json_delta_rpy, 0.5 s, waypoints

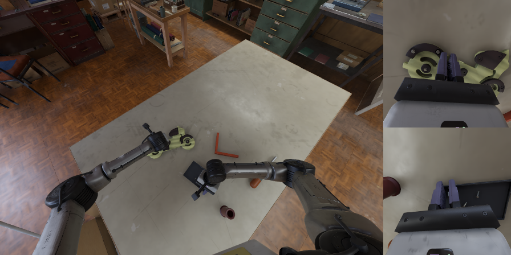R 234 -83 22, -28 32 -91, 76 65 -1, 11. L 542 88 38, 42 12 -90, 27 -96 0, 6. Base. Head -16 62. Camera 222 -18 733, 45 -13 -88, -27 -96 0

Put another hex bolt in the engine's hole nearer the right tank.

{"right": {"position": {"x": -0.2, "y": 0.2, "z": -0.1}, "rotation": {"roll": 0.1, "pitch": -0.2, "yaw": 0.9}, "grip": 0.01}, "left": {"position": {"x": 0.0, "y": 0.0, "z": -1.7}, "rotation": {"roll": 0.2, "pitch": -0.1, "yaw": -0.3}, "grip": 0.00}, "base": {"forward": 0.4, "left": 0.2, "turn_left": 0.0}}
